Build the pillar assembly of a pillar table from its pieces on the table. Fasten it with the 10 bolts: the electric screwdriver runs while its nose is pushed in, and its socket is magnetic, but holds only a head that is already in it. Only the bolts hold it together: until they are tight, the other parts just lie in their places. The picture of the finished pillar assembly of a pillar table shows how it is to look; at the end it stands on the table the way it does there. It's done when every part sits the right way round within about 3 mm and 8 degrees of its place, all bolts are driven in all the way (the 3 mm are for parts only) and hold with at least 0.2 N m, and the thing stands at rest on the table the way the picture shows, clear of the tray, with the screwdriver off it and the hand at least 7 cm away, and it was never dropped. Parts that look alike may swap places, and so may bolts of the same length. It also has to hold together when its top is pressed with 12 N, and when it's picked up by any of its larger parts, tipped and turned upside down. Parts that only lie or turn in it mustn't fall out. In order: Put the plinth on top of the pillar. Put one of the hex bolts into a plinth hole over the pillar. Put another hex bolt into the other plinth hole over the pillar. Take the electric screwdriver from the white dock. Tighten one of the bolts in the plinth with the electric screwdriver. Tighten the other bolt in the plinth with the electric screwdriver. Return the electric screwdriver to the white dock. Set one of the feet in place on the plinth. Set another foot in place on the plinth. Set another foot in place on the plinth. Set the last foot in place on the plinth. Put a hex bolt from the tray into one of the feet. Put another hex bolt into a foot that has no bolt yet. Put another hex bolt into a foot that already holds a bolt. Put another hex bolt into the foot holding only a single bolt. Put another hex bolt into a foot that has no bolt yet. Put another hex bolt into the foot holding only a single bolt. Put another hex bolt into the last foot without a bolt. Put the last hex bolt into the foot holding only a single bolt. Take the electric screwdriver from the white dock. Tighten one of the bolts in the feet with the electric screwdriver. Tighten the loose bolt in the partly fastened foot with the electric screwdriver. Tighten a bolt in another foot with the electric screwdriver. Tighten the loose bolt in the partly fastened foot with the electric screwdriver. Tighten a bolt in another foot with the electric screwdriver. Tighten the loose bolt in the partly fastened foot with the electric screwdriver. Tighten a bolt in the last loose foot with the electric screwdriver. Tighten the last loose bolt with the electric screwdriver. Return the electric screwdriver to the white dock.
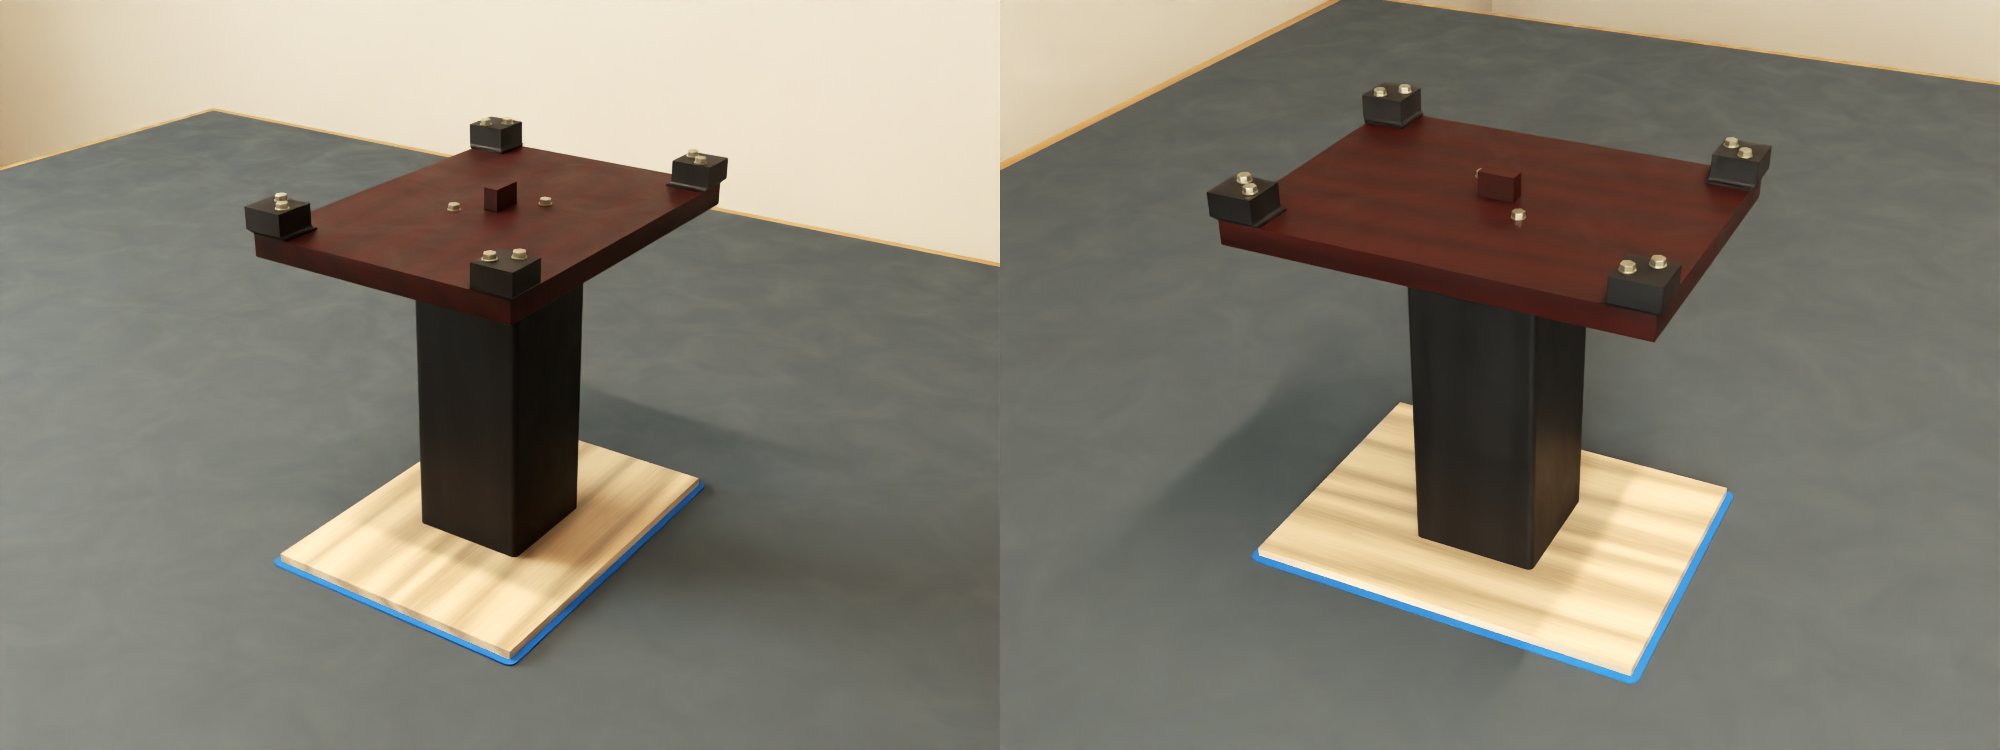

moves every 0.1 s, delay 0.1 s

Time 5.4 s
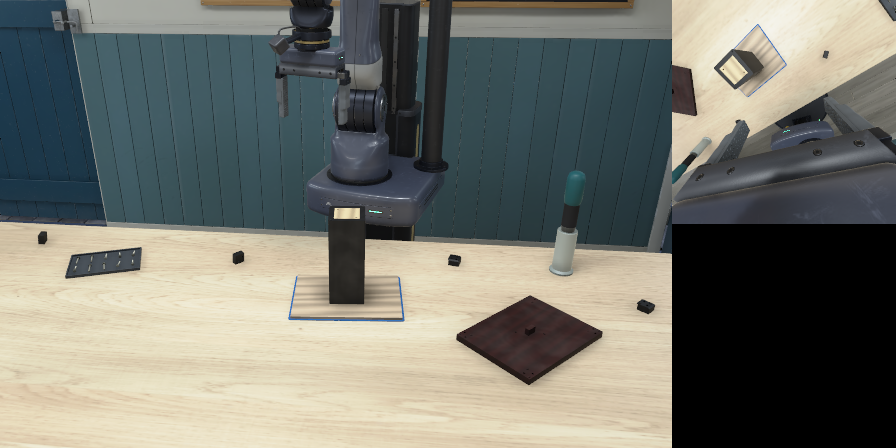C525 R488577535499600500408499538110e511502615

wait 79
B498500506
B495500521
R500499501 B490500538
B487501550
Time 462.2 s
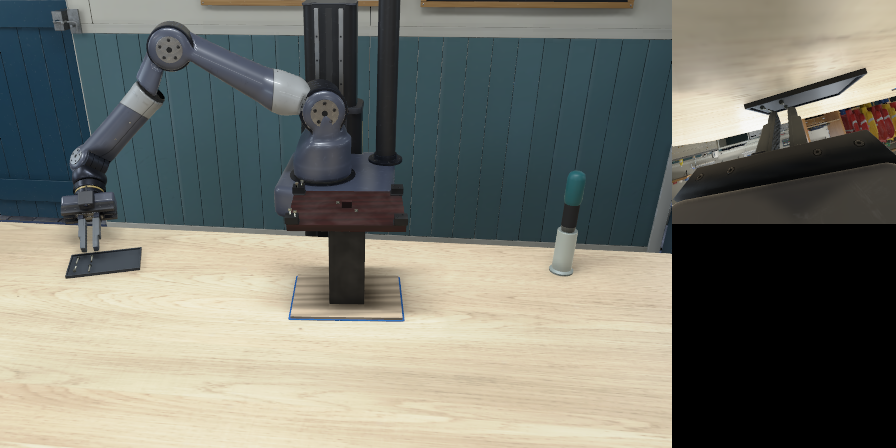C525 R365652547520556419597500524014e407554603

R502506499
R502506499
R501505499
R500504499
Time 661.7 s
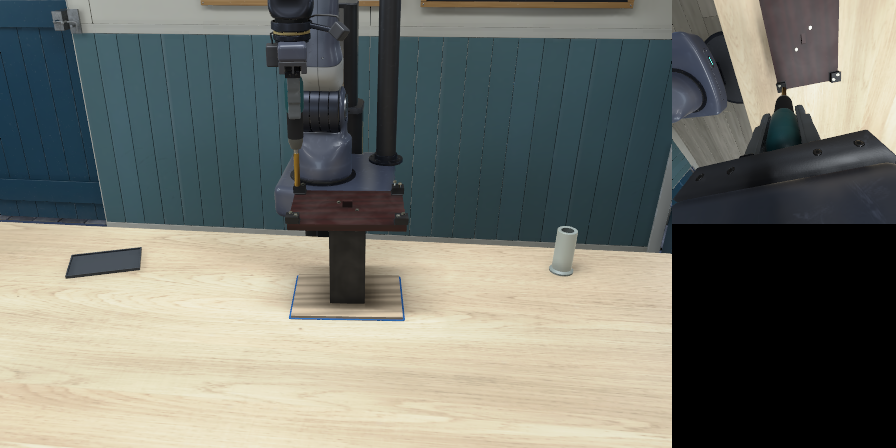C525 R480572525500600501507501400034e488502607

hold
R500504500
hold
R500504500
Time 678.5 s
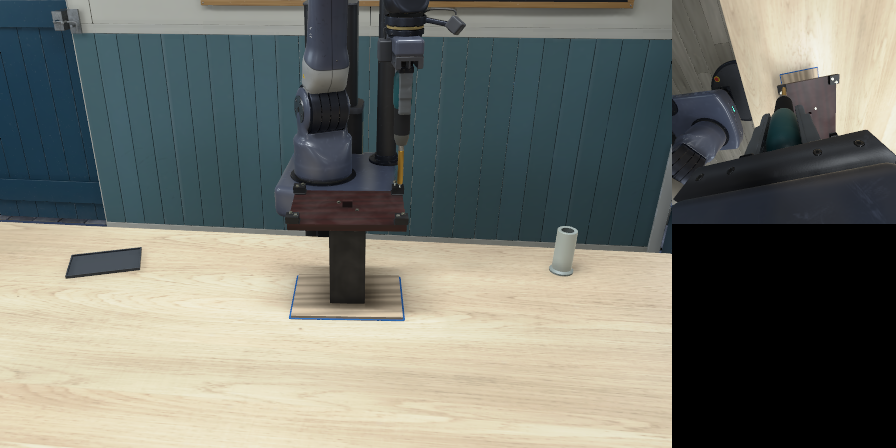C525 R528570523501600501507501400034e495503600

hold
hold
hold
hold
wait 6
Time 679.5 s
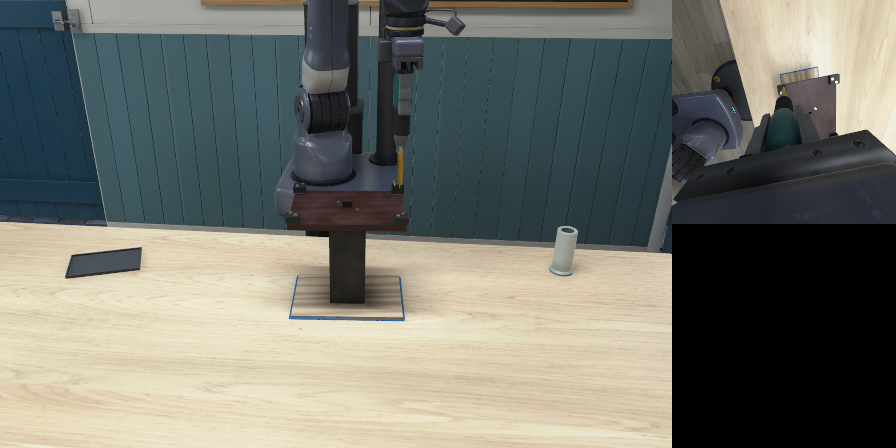C525 R528570523501600501507501400034e495503600

hold
R500503500
R500504500
R500504500
hold
R499503500
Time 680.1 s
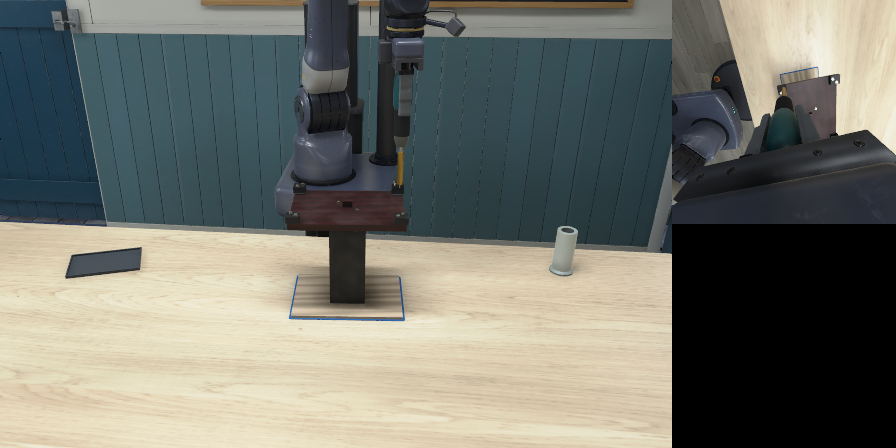C525 R528571523500600501507501400034e495503600

hold
R499503500
hold
hold
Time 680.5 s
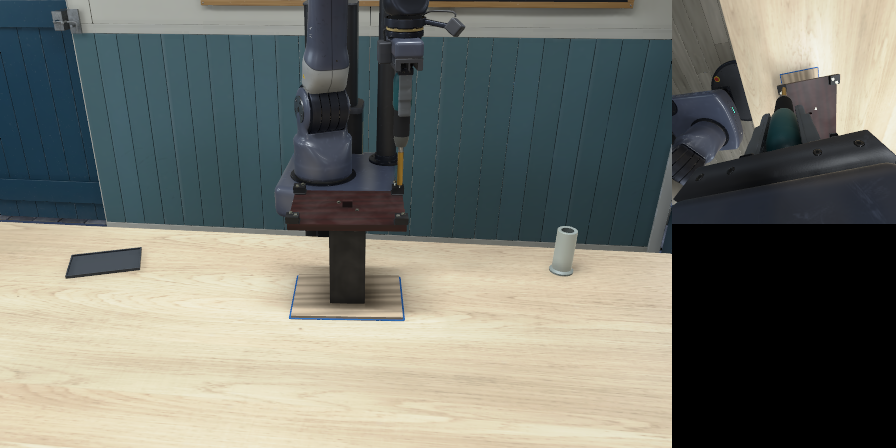C525 R528571523501600501507501400034e495503600

hold
hold
R500503501
hold
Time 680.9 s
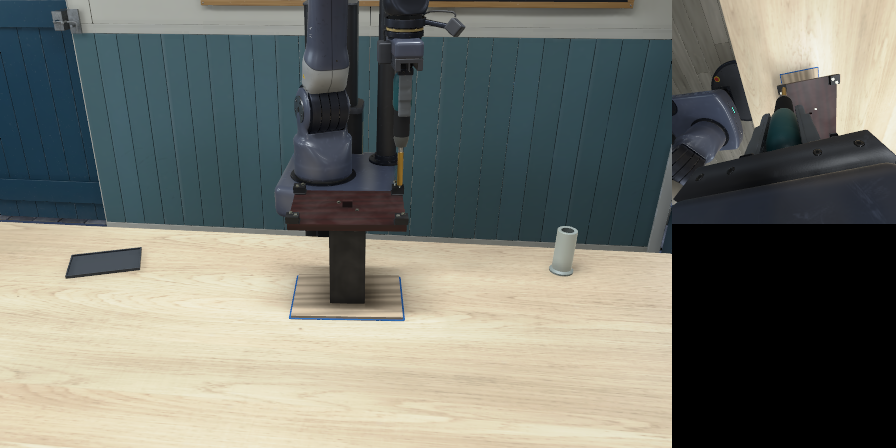C525 R528571523501600501507501400034e495503600

R500503500
hold
R500503500500500500500
R500503500
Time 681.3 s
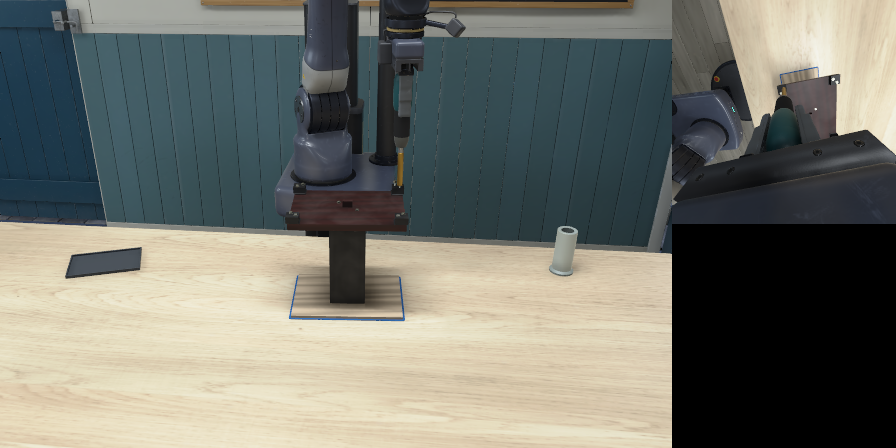C525 R528571523500600501507501400034e495503600

hold
hold
R499503500
hold
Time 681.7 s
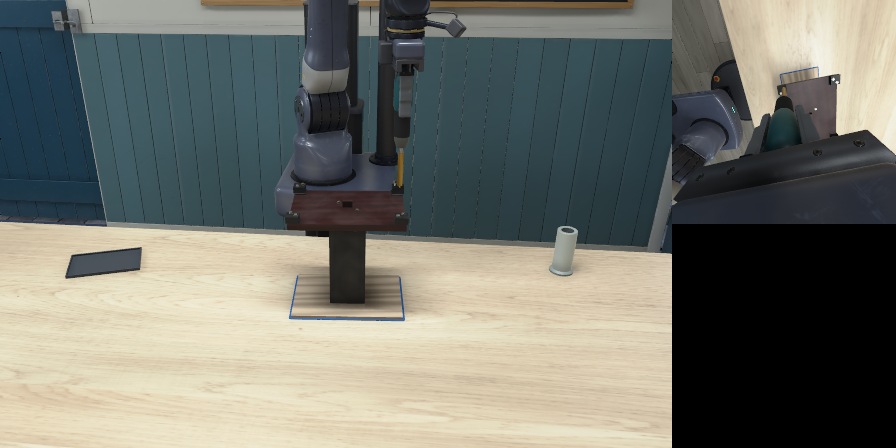C525 R528571523500600501507501400034e495503600

R500504500
hold
hold
R499503499
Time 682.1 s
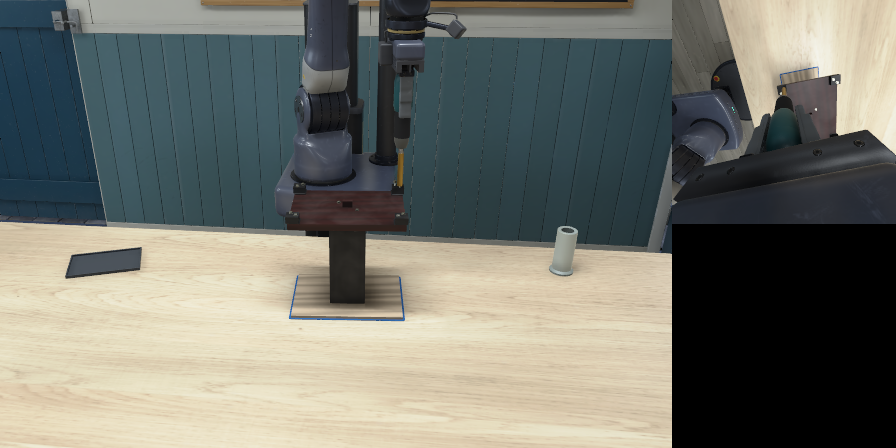C525 R528571523500600501507501400034e495503600

hold
hold
R499504500
hold
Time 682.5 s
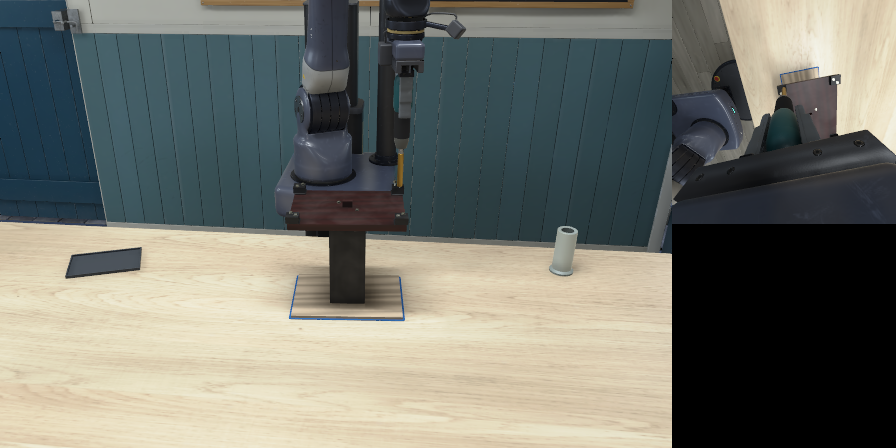C525 R528572523500600501507501400034e495503600

hold
R499503499
hold
hold
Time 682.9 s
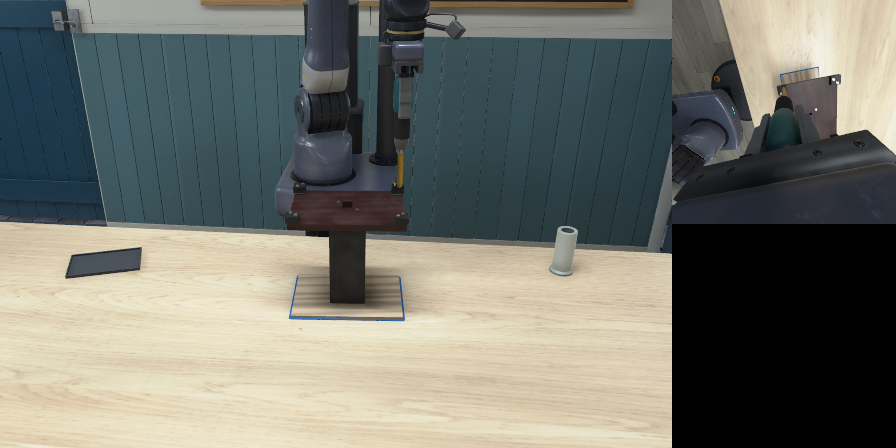C525 R528572523500600501507501400034e495503600

R499503500
hold
R499503500
hold
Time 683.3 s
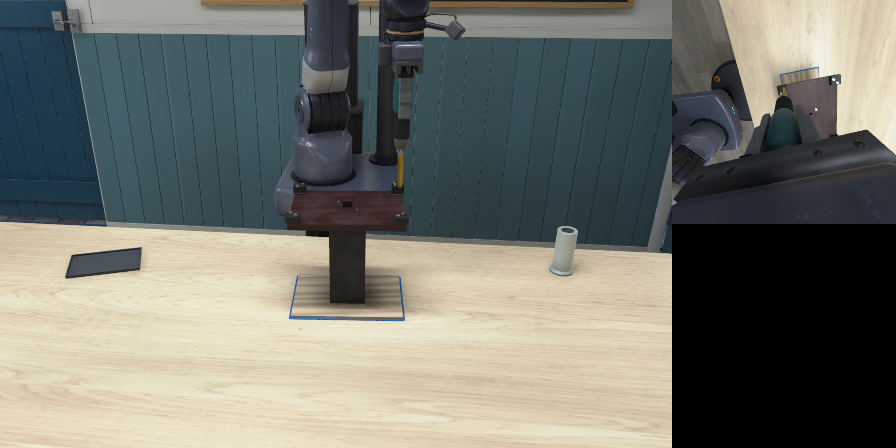C525 R528572523500600501507501400034e495503600

hold
R500503500
hold
R499503500
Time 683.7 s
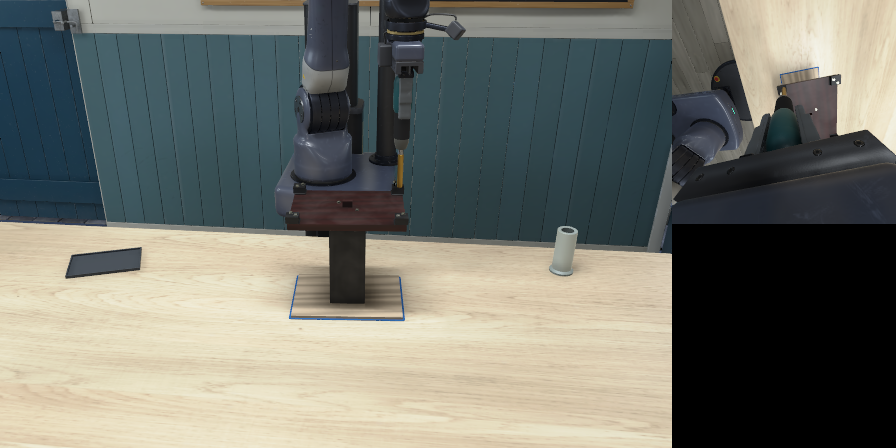C525 R528572523500600501507501400034e495503600

R499503500
R499503500
hold
R499504500
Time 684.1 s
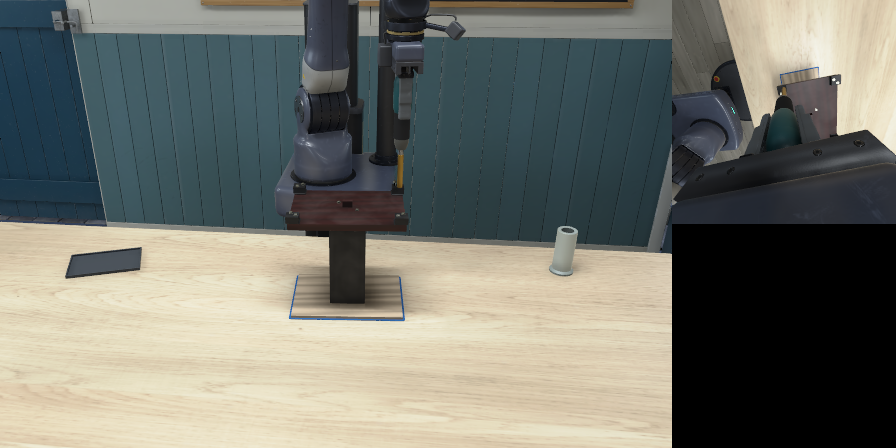C525 R528572523500600501507501400034e495503600

hold
hold
R499503499
hold
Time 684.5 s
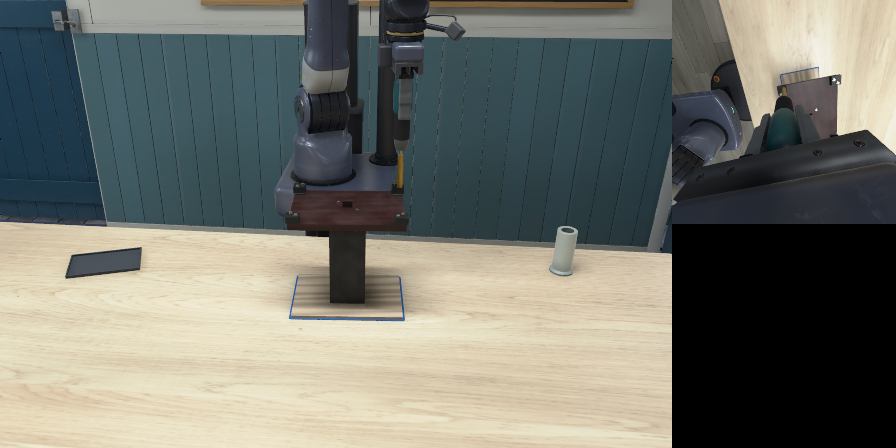C525 R528572523500600501507501400034e495503600

hold
hold
hold
hold
